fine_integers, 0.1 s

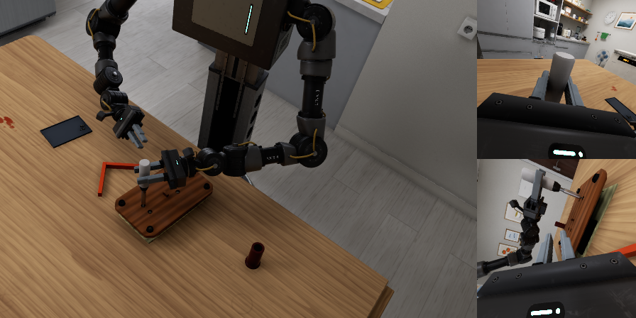R 416 -102 135, 52 86 -2, 45 -29 -84, 16. L 588 4 215, 71 -71 -5, -71 -71 0, 30. Base. Camera 1307 457 1250, -66 -17 -73, -42 89 17
41556,-10208,13531,-16587,-213,-8553,1585,58755,394,21474,18052,-7515,17273,3041,0,0,0

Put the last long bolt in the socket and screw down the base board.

41755,-11539,13493,-16266,42,-7460,1585,58709,399,21105,18045,-7519,17284,0,0,-5,-5
